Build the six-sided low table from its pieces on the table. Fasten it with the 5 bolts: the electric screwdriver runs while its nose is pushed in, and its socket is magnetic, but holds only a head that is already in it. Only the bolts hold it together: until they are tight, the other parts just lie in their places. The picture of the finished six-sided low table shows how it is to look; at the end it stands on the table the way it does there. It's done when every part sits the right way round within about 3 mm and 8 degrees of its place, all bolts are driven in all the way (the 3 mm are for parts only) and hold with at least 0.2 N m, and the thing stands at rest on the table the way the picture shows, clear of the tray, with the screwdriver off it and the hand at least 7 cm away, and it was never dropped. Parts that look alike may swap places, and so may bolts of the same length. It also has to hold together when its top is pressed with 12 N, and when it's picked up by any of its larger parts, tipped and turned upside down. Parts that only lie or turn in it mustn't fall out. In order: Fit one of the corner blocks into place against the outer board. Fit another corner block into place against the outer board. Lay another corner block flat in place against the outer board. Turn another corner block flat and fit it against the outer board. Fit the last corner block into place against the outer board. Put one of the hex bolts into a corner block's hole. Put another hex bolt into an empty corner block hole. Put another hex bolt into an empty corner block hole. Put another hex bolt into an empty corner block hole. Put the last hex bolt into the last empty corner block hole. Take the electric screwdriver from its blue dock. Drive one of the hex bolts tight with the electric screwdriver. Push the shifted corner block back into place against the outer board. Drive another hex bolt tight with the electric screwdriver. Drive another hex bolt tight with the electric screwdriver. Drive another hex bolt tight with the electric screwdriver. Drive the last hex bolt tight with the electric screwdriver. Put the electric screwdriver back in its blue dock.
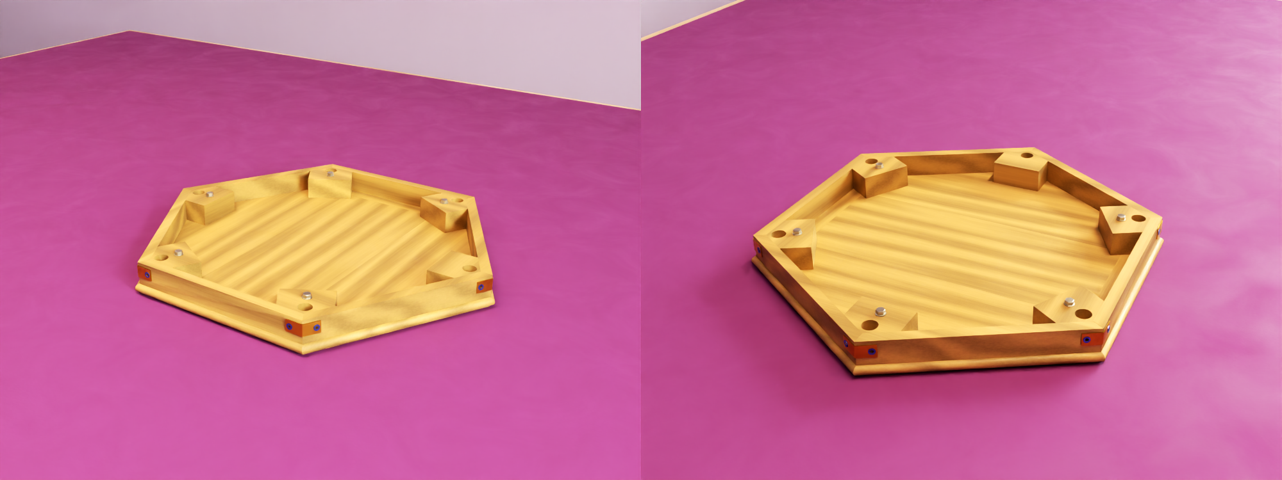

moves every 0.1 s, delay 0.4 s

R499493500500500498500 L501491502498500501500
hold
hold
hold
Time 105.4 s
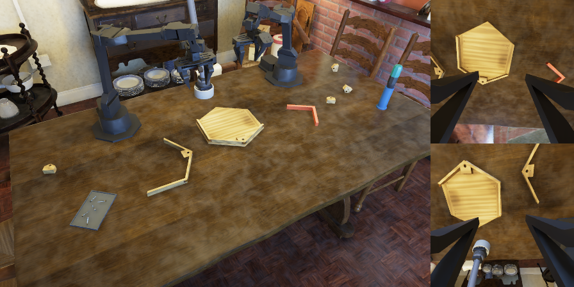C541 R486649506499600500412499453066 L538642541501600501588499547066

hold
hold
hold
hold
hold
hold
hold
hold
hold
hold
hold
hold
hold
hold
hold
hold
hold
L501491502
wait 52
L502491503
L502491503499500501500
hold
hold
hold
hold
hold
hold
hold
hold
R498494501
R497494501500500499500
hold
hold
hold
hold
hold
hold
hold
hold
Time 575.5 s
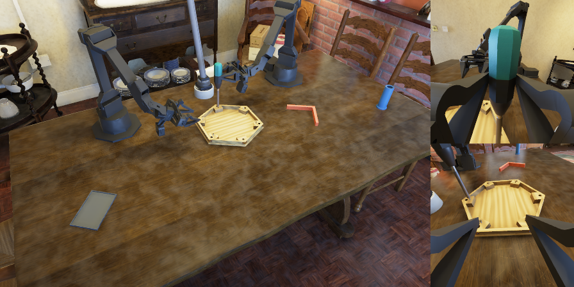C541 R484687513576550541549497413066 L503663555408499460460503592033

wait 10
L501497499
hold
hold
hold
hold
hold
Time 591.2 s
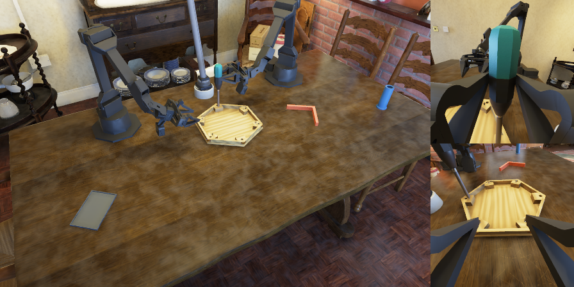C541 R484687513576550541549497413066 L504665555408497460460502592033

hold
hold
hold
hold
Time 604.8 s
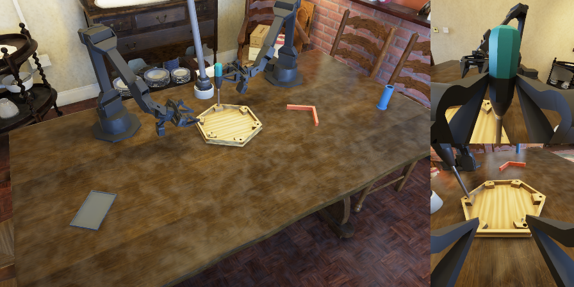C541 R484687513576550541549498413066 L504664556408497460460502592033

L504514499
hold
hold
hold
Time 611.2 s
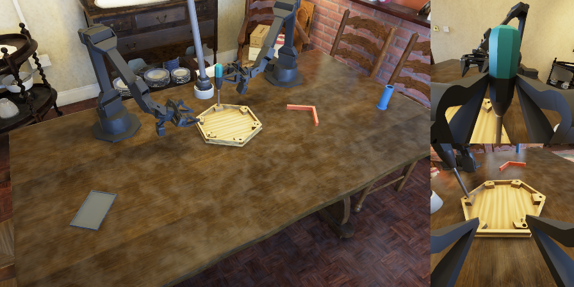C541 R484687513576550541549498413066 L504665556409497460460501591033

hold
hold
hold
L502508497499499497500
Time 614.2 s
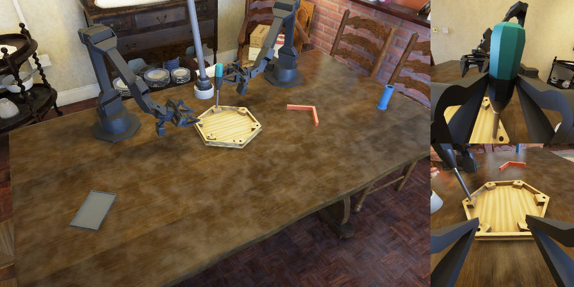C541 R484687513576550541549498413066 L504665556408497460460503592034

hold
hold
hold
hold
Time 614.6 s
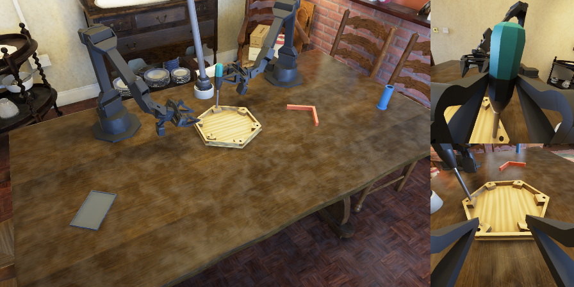C541 R484687513576550541549498413066 L504665556408497460460503592034

L503511499
hold
hold
hold
hold
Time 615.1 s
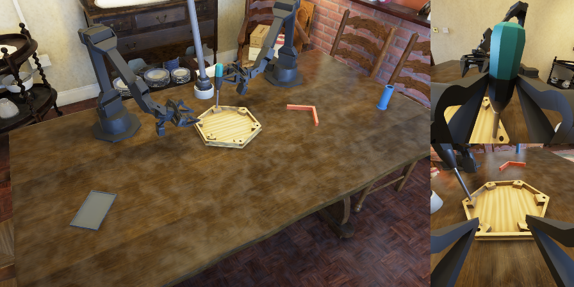C541 R484687513576550541549498413066 L504665556408497460460503592034

hold
hold
hold
hold
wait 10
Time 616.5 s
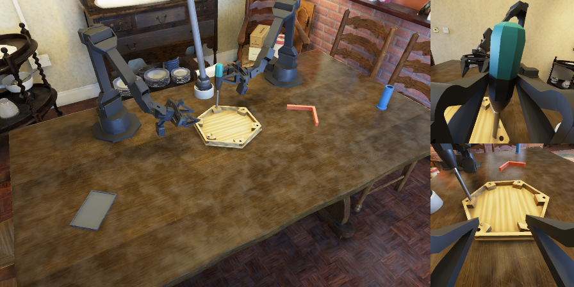C541 R484687513576550541549498413066 L504665556408497460460503592034

hold
hold
hold
hold
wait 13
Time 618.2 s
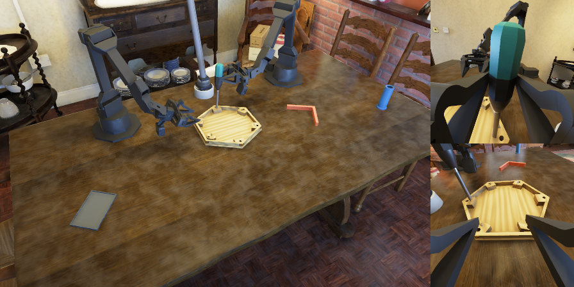C541 R484687513576550541549498413066 L504665556408497460460503591034

hold
hold
hold
hold
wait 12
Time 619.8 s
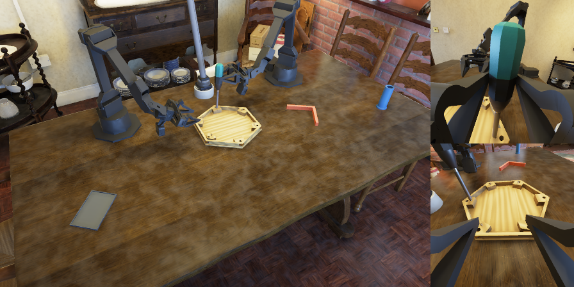C541 R484687513576550541549498413066 L504665556408497460460503591034

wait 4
L502507499
L500491498499499500500
L497475498497500503500
L496469497
L495468497498500503500
L495469496499499503500
L495467496499499503500
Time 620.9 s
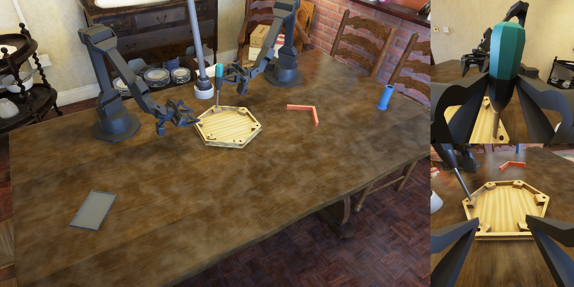C541 R484687513576550541549498413066 L504665555409497459459502591034

L496465497498499503500
L498464499498499504500
L500466503498499504500
L502469506498500504500
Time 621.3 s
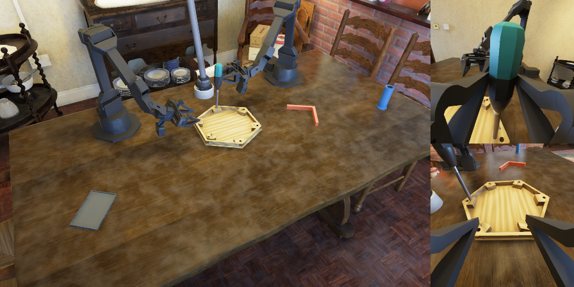C541 R484687513576550541549498413066 L503664554409501458458501591034

L502471507
hold
hold
hold
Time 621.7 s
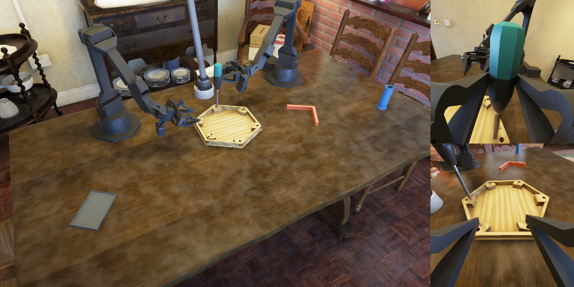C541 R484687513576550541549498413066 L503663553410504457457499590034

hold
hold
hold
hold
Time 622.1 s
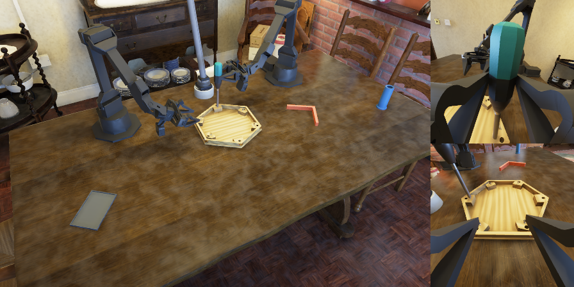C541 R484687513576550541549498413066 L503663554410504457457499590034

hold
hold
hold
hold
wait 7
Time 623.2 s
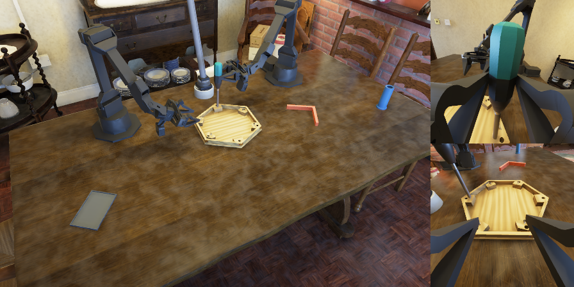C541 R484687513576550541549498413066 L503663554410504457457499590034

hold
hold
hold
hold
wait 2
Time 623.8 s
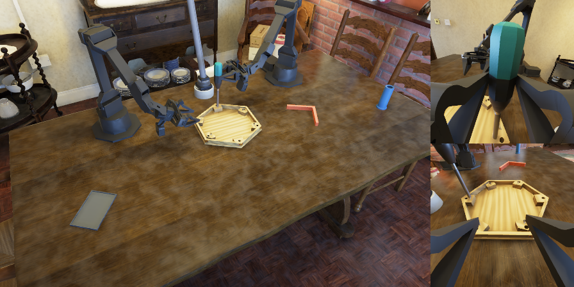C541 R484687513576550541549498413066 L503663554410504457457499590034

hold
hold
hold
hold
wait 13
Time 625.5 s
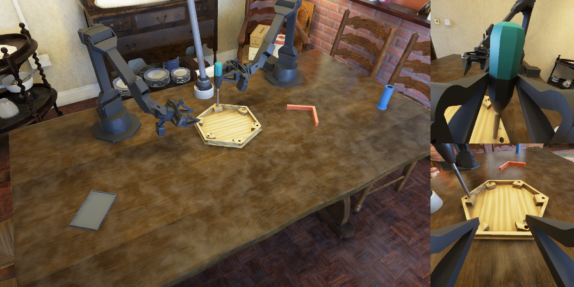C541 R484687513576550541549498413066 L503663554410504457457499590034

hold
hold
hold
hold
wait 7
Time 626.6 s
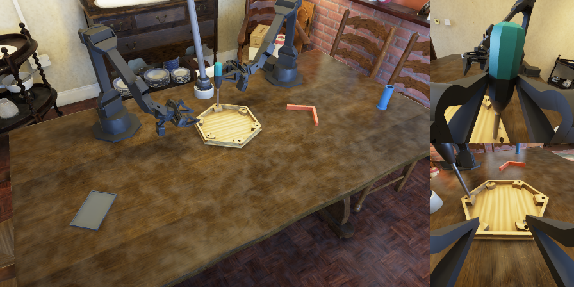C541 R484687513576550541549498413066 L503663554410504457457499590034

L498473502497501504500
L497473501
L497471501
L498469500
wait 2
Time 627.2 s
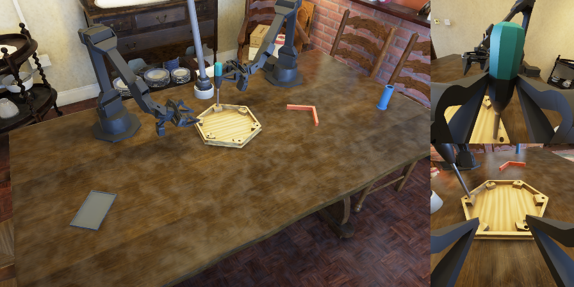C541 R484687513576550541549498413066 L503663554410505457457499590034

hold
L499468501
hold
hold
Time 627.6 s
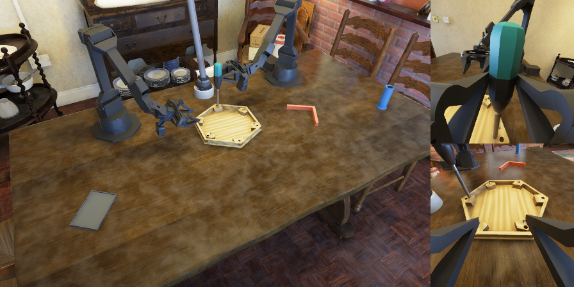C541 R484687513576550541549498413066 L503664554410506458458499591034

hold
hold
hold
hold
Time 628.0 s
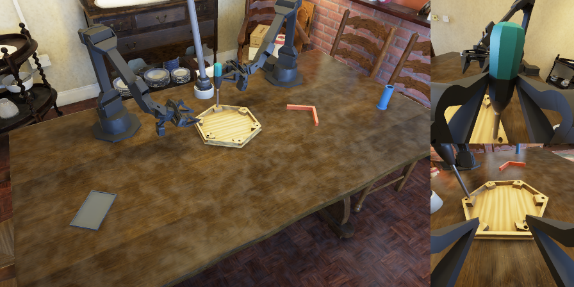C541 R484687513576550541549498413066 L503663554409506458458498591034

hold
hold
hold
hold
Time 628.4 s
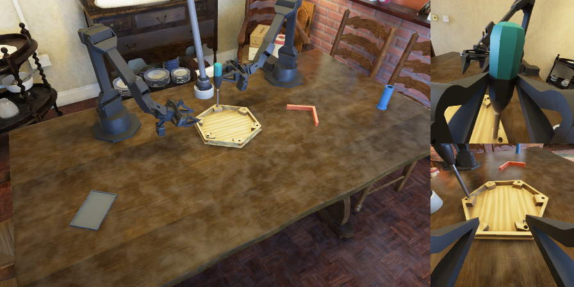C541 R484687513576550541549498413066 L503663554409506458458498591034

hold
hold
hold
hold
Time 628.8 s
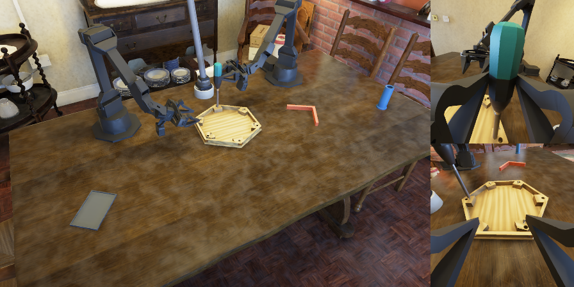C541 R484687513576550541549498413066 L503663554409506458458498591034

hold
hold
hold
hold
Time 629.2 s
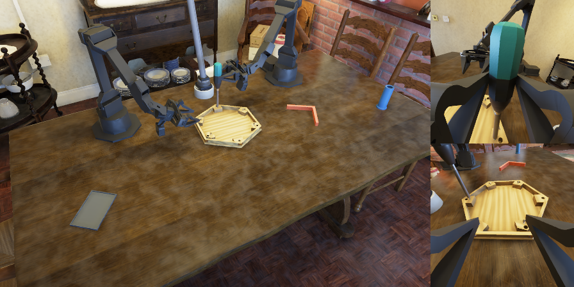C541 R484687513576550541549498413066 L503663554409506458458498591034

hold
hold
hold
hold
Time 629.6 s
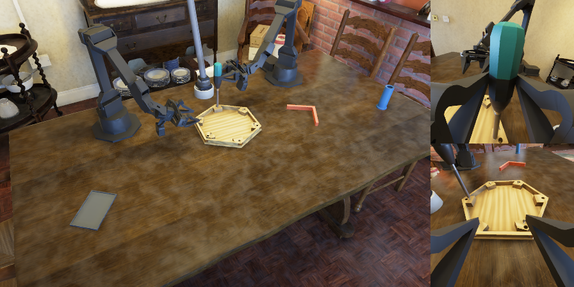C541 R484687513576550541549498413066 L503663554409506458458498591034

hold
hold
hold
hold
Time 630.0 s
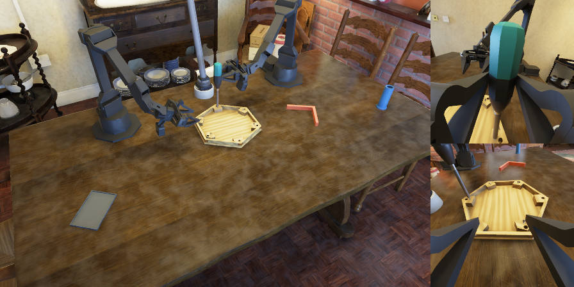C541 R484687513576550541549498413066 L503663554409506458458498591034

hold
hold
hold
hold
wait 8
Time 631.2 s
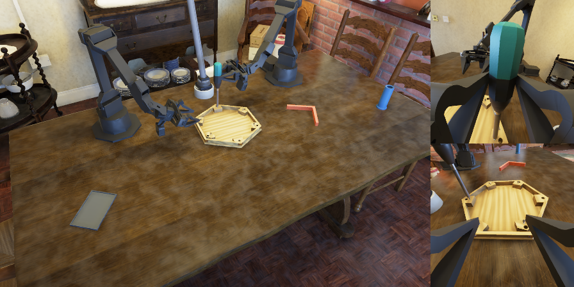C541 R484687513576550541549498413066 L503663554409506458458498591034

hold
hold
hold
hold
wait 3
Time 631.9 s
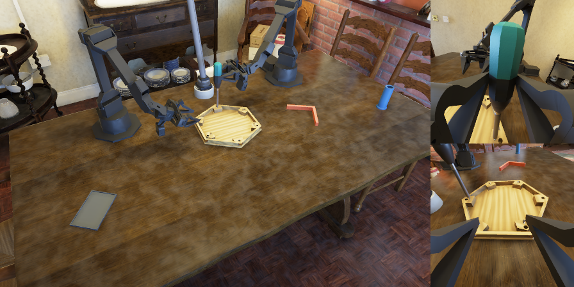C541 R484687513576550541549498413066 L503663554409506458458498591034

hold
L500471501
L500479500495501504500
L500489499496501503500
L501495499497501503500
L501500499498500502500
L502502499499500501500
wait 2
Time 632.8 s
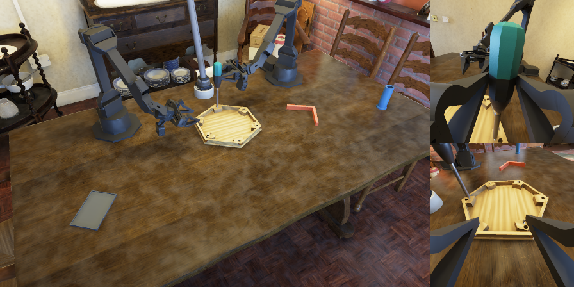C541 R484687513576550541549498413066 L503663554409505459458498591034

hold
hold
hold
hold
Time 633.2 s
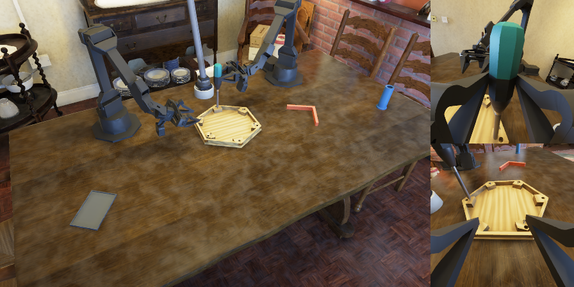C541 R484687513576550541549498413066 L503665554409505459459498591034

hold
hold
hold
hold
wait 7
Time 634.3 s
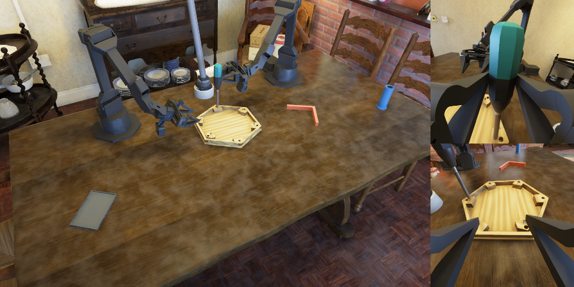C541 R484687513576550541549498413066 L503665554409505459459498591034

hold
hold
hold
hold
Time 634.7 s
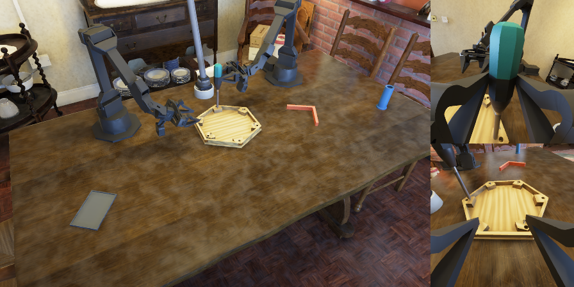C541 R484687513576550541549498413066 L503665554409505459459498591034

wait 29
L500495499
L499497499499500501500
L499499499499500500500
L499504499500500499500
L500508500501500498500
L500511501
L500512501501500498500
hold
L501511502
L502511502
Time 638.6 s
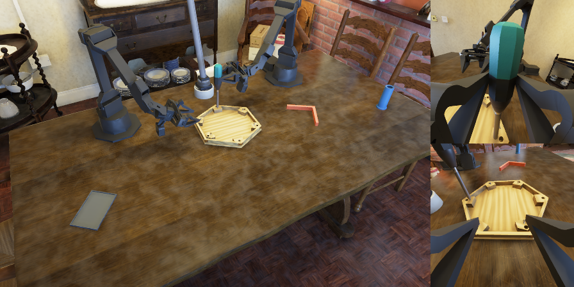C541 R484687513576550541549498413066 L503665554409505459459498591034

hold
hold
L502511500502500497500
hold
